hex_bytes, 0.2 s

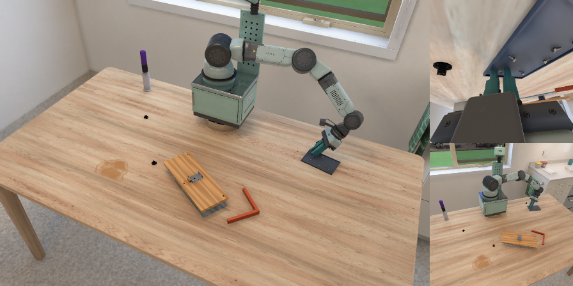R 466 1138 1243, -58 82 0, -1 0 -100, 11. Camera 1160, 1 66 75, 100 -1 0

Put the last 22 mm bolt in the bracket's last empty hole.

800800800800800800E9B
